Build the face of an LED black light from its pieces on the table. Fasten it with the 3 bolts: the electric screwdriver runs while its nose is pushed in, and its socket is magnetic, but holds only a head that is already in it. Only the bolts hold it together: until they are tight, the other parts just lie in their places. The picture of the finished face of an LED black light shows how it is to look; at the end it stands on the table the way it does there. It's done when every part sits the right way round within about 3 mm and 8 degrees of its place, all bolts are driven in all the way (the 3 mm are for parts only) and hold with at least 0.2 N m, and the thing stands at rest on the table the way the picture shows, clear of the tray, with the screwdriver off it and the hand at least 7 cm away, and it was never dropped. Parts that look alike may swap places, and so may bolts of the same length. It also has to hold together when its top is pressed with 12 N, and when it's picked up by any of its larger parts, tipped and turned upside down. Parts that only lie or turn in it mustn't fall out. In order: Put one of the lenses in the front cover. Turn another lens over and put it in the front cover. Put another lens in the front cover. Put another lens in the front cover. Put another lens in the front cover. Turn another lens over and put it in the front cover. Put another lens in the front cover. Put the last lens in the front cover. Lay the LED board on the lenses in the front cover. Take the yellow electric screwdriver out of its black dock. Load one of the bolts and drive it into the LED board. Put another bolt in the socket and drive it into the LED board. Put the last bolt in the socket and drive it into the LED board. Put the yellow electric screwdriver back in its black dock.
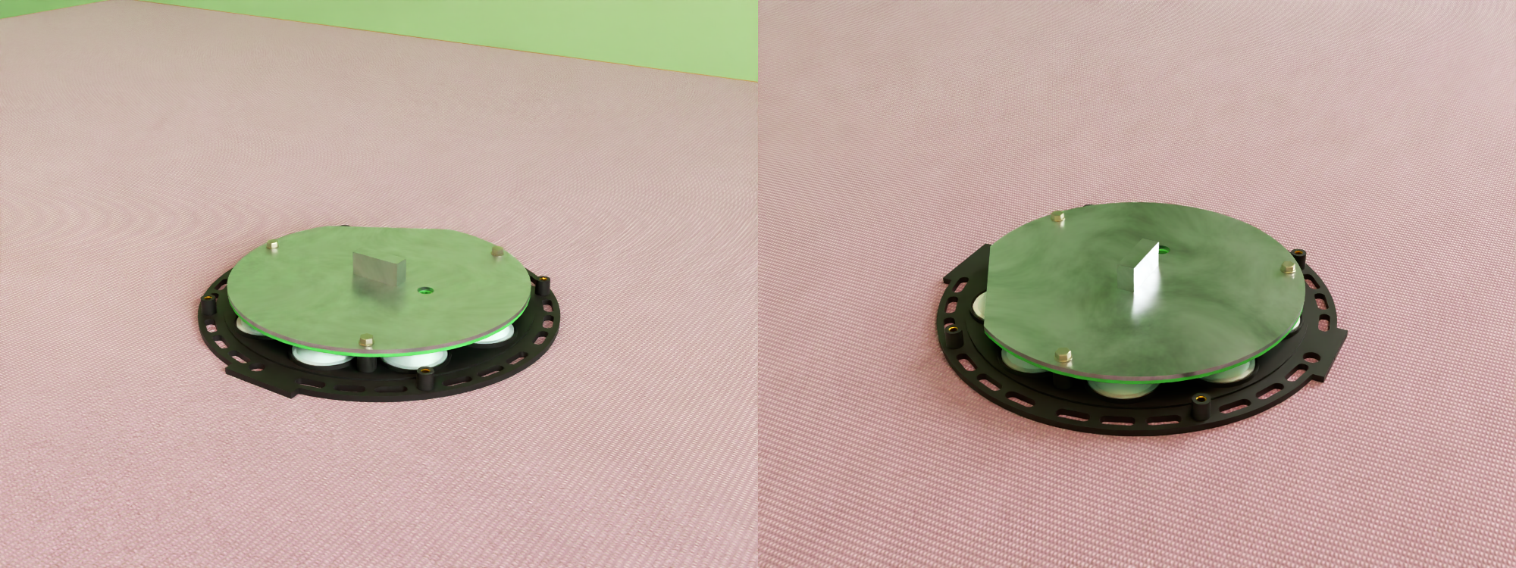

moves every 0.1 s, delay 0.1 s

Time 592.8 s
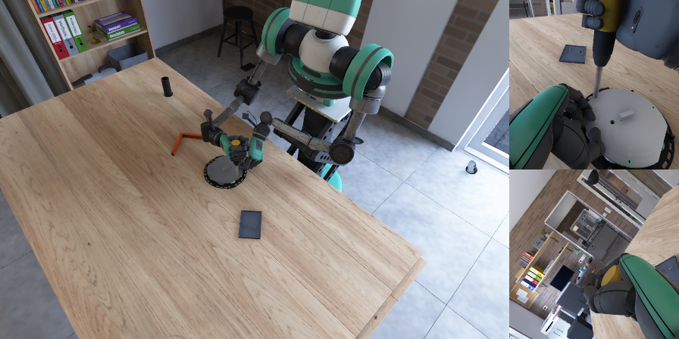C548 R500700462599488492491493401000t536564603i520535571m506534570r491531565l478530562e490716565 L485745479435574482474501597003t517466606i518440608m506456574r490460566l479461560e588721481

hold
R500504500500500497500
hold
hold
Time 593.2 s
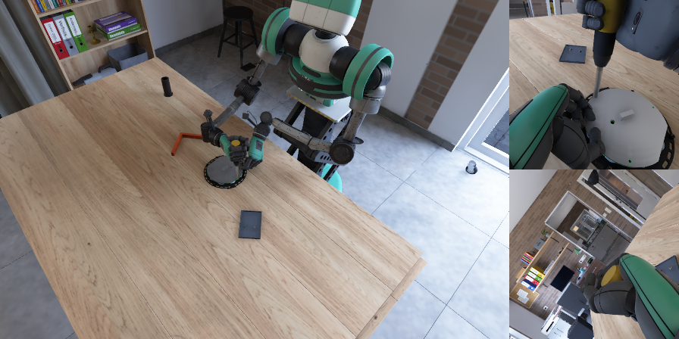C548 R500700462599488492491492401000t536564603i520535571m505534570r491531565l478530562e491716565 L485745479435574482474501597003t517466606i518440608m506456574r490460566l479461560e588721481

Rr498513488
hold
hold
hold
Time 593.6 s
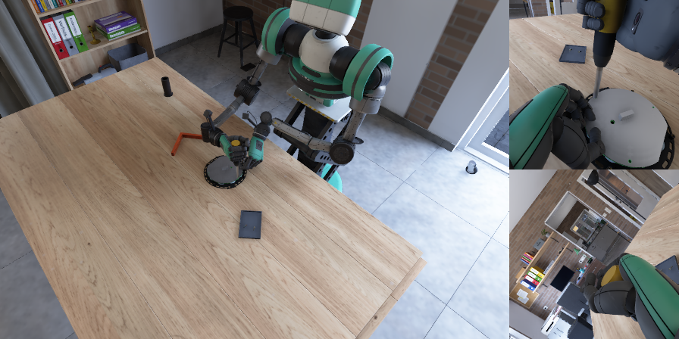C548 R500700462599488492491493401000t536564603i520535571m505534570r491531565l478530562e490716565 L485745479435574482474501597003t517466606i518440608m506456574r490460566l479461560e588721481

hold
hold
Rr499513488
Rm500510490
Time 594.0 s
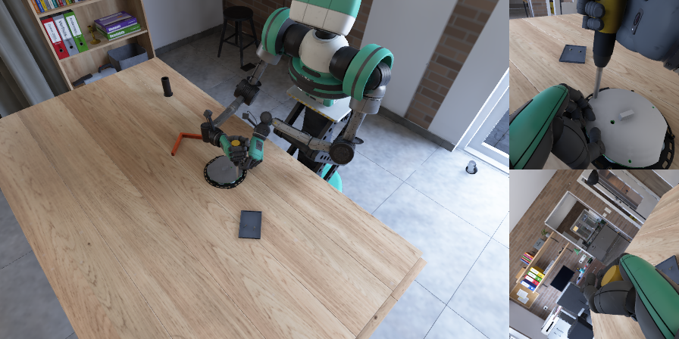C548 R500700462599488492491493401000t536564603i520535571m505534570r491531565l478530562e490716565 L485745479435574482474501597003t517466606i518440608m506456574r490460566l479461560e588721481

R500504500l500511484
hold
hold
hold
